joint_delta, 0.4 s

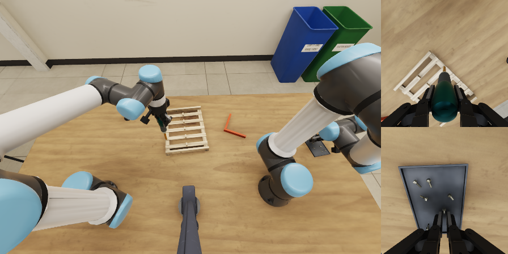R joints -77 4 142 147 78 -84, 316 -721 30, 21 3 -98, -12 99 0, 7. L joints 27 -8 120 111 90 -13, 358 121 199, -1 1 -100, 64 77 0, 37. Camera -91 -2 850, 53 -2 -85, -3 -100 0

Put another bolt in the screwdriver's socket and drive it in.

R500500500500500500501 L500503503506500500490
